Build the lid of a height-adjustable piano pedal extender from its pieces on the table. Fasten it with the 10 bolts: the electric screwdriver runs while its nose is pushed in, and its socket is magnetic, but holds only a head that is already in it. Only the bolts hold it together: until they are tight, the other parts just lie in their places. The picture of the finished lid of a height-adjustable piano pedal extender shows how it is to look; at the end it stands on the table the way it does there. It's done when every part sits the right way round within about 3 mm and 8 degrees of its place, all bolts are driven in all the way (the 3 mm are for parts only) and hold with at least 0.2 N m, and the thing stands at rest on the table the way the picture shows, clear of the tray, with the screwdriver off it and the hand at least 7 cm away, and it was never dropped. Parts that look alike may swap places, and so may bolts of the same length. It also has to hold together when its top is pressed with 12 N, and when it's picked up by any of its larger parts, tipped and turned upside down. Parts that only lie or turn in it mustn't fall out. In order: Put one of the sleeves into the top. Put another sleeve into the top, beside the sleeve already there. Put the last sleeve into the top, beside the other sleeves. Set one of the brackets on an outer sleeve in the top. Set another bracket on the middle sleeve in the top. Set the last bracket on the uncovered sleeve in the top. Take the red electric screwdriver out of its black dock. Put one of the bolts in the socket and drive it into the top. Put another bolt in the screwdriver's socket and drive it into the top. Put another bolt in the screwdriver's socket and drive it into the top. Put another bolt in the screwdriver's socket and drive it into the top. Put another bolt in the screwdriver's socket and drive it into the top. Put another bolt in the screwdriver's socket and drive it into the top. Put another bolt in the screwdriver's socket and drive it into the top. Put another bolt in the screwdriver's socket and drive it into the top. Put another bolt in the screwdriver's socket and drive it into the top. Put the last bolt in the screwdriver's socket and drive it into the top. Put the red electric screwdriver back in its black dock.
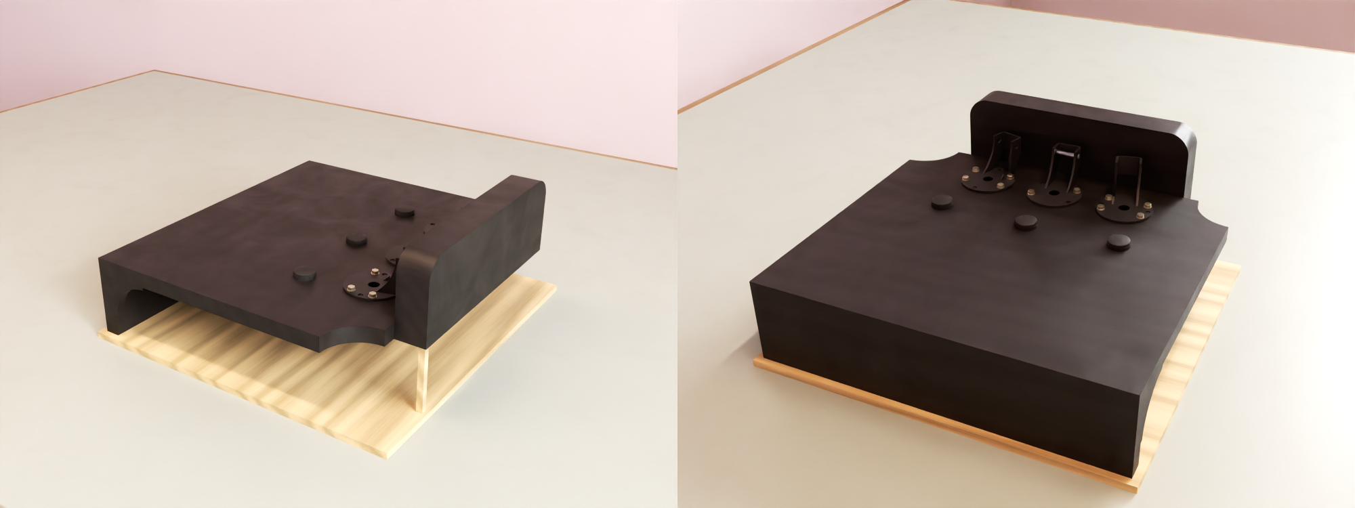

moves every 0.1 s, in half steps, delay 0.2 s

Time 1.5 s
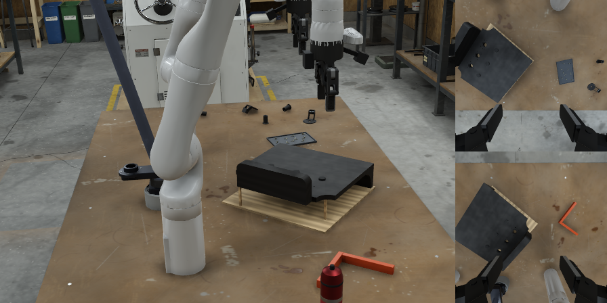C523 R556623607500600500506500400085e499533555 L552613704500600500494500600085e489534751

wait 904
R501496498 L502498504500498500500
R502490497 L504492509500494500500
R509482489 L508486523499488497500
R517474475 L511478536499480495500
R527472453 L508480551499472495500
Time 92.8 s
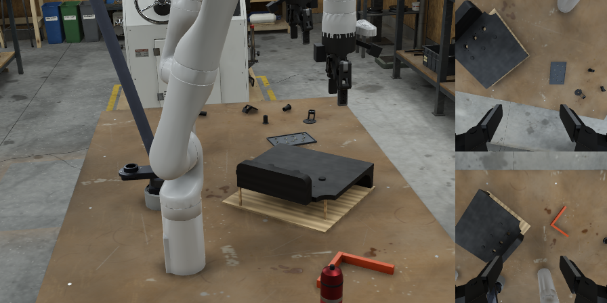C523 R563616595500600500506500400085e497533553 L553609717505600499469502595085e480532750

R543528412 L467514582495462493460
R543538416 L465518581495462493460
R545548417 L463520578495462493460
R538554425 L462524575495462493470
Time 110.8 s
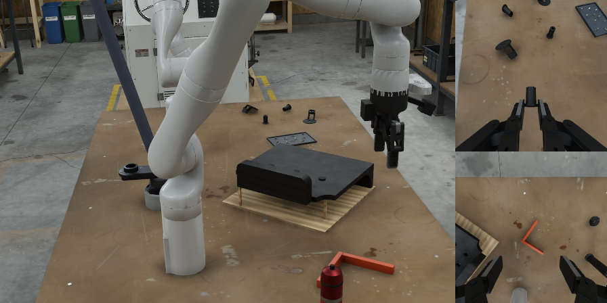C523 R581638558500600500506500400085e508542534 L482683823546588489493491401022e452547793

L549466422490496517500
L543470421490496517500
L541474420493496517500
L540478422493496517500
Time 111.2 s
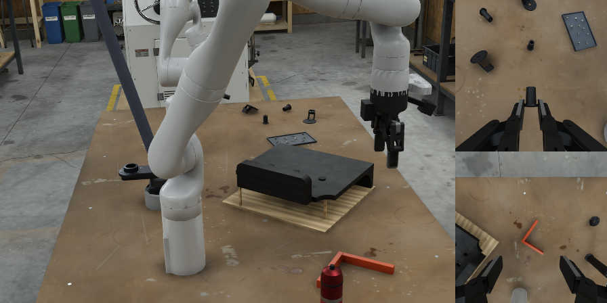C523 R581638558500600500506500400085e508542534 L493675806534593485498484401022e464537776

L537480427494496515500e525484436
L533482429492496514500
L532484431493496512500
L531486433495496513500
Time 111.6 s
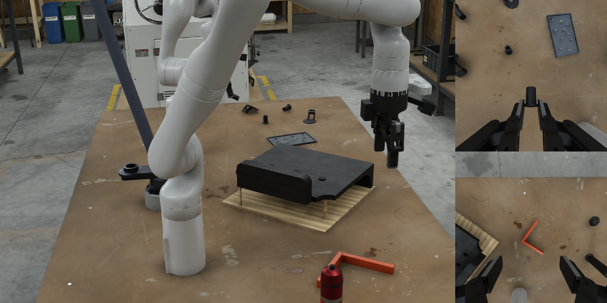C523 R581638558500600500506500400085e508542534 L501671790524595481503480402022e470532760

L531488430494496515500
L530488432494496515500e507494460
L530488427494498515500
L532488424496496516500e514498464
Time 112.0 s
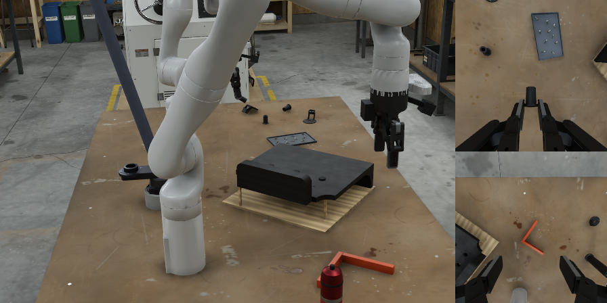C523 R581638558500600500506500400085e508542534 L508668775514596478509476403022e471530750

L533488422496496516500
L532488419496494516500e515500469
L532488419496496516500
L531486421494496515500
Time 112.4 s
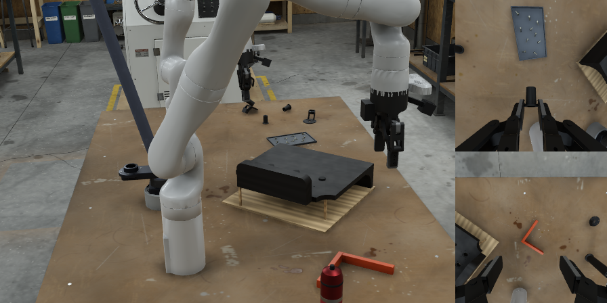C523 R581638558500600500506500400085e508542534 L514665759504597475515475404022e473530743

L531484421493496517500
L531486417495496518500
L535486410496496519500
L533488401495494520500
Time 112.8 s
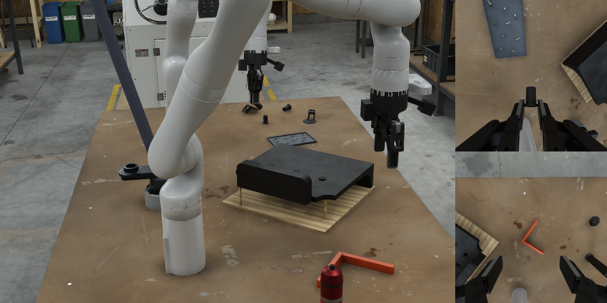C523 R581638558500600500506500400085e508542534 L521662742493596472522474406022e476530739

L529488397495494520500
L528492399495494520500
L530492402496494519500
L530494402495494520500
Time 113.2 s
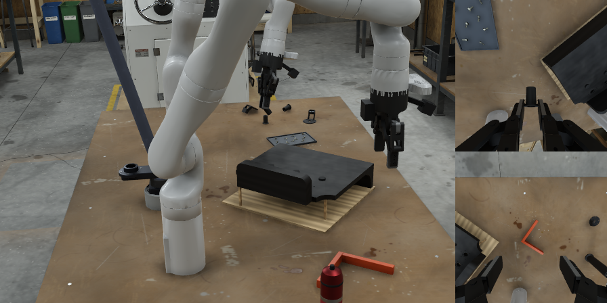C523 R581638558500600500506500400085e508542534 L527659721480593469529476407022e485532736

L532494399495496520500
L531496398497496521500
L527498396498496520500
L524502394498494520500
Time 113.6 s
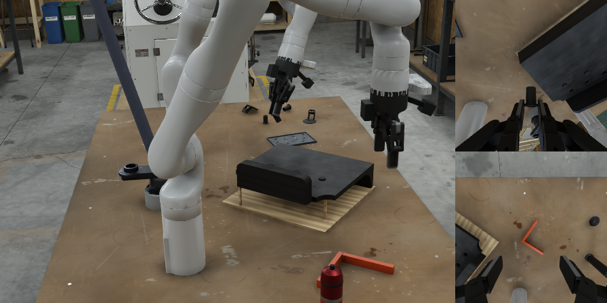C523 R581638558500600500506500400085e508542534 L534658699467589467536479409022e498536730

L521502395497494521500
L518502395497496521500
L515502398498496520500
L509510395500496521500e553550443
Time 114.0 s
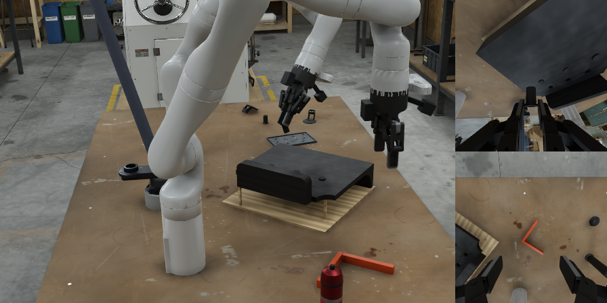C523 R581638558500600500506500400085e508542534 L539658677455582465542485411022e512543722

L508518394500496521500
L498528398500496521500
L489530406500496521500
L481538420499496518500
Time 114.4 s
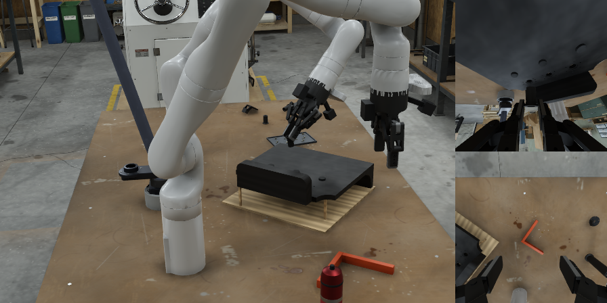C523 R581638558500600500506500400085e508542534 L541660654444575464546492412022e524554709

L481544436500496516500
L482544460500496512500
L485536478499498506500
L492528493
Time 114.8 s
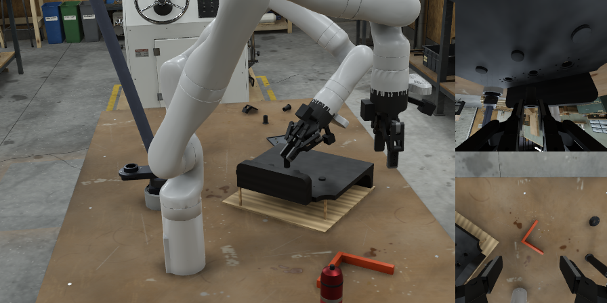C523 R581638558500600500506500400085e508542534 L537669638435567464549500413022e533566699

L496522500
L502512501
L503506499
hold
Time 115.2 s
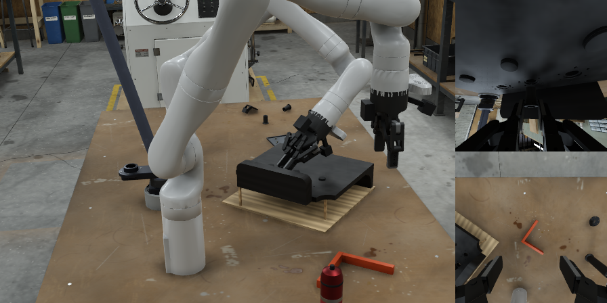C523 R581638558500600500506500400085e508542534 L535674637434566463549500413022e536571697

hold
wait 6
L500500500502500501500
hold
L500500500
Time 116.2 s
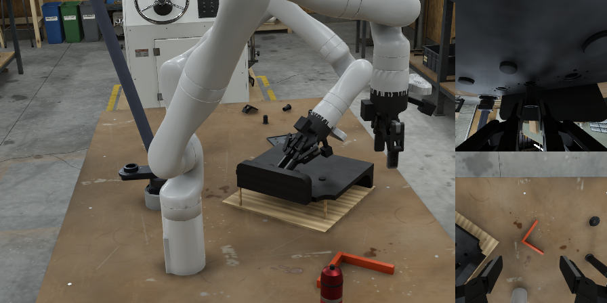C523 R581638558500600500506500400085e508542534 L535675637435566463549499413022e536571697

hold
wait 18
L502502501
L502504501498500499500
L502506501
